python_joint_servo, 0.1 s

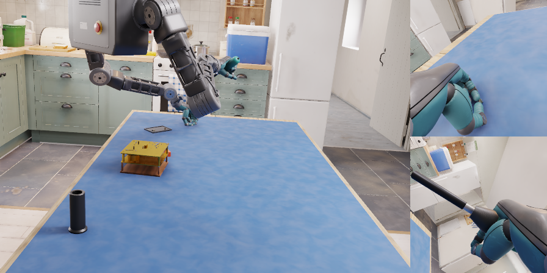R joints 12 29 -40 120 -37 -52 29, 571 -133 305, 76 -29 -58, 64 46 61, 0, tips 14 33 123, 19 38 121, 6 42 77, -10 38 74. L joints 18 20 -36 74 19 -39 39, 577 141 -5, 1 -29 -96, -100 -4 0, 0, tips 18 -36 106, 19 -57 108, 6 -44 74, -10 -40 66. Torso joints 607. Base. Camera -886 -1397 567, 69 67 -28, 71 -70 6
right.servo_j([0.208, 0.502, -0.693, 2.099, -0.638, -0.911, 0.506])
right.gripper.move(0.000)
right.move_thumb(0.014, 0.033, 0.123)
right.move_index(0.019, 0.038, 0.121)
right.move_middle(0.006, 0.042, 0.077)
right.move_ring(-0.010, 0.038, 0.074)
left.servo_j([0.311, 0.356, -0.627, 1.293, 0.337, -0.683, 0.676])
left.gripper.move(0.000)
left.move_thumb(0.018, -0.036, 0.106)
left.move_index(0.019, -0.057, 0.108)
left.move_middle(0.006, -0.044, 0.074)
left.move_ring(-0.010, -0.040, 0.066)
torso.move(0.607)
base.move(0.000, 0.000, 0.000)

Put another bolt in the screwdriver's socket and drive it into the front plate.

right.servo_j([0.210, 0.503, -0.692, 2.103, -0.627, -0.917, 0.500])
right.move_thumb(0.030, 0.070, 0.104)
right.move_index(0.024, 0.015, 0.105)
right.move_middle(0.006, 0.042, 0.072)
right.move_ring(-0.010, 0.040, 0.066)
left.servo_j([0.311, 0.355, -0.628, 1.287, 0.337, -0.680, 0.675])
left.move_thumb(0.018, -0.038, 0.106)
left.move_index(0.019, -0.052, 0.108)
